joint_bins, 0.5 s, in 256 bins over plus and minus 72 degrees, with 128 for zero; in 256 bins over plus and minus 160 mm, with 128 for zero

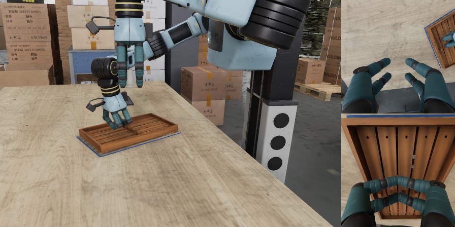R joints 64 -6 -82 56 -112 94 -61, 449 55 40, -15 -10 -98, 54 -84 1, 0, tips 19 -5 109, 19 4 109, -19 5 109, -19 -5 108. L joints 85 79 -68 118 -83 105 -50, 393 338 276, 0 0 -100, 0 -100 0, 29, tips 19 22 130, 19 -23 131, -19 -23 131, -19 23 131. Torso joints 684. Base. Camera 371 980 411, -10 -94 -32, -99 10 2

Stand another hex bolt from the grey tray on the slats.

128 128 128 127 128 127 127 0 128 128 128 128 128 128 128 128 128 128 128 128 128 128 128 128 128 128 128 67 128 128 128 128 128 128 128 128 128 128 128 128 128 128 128 128
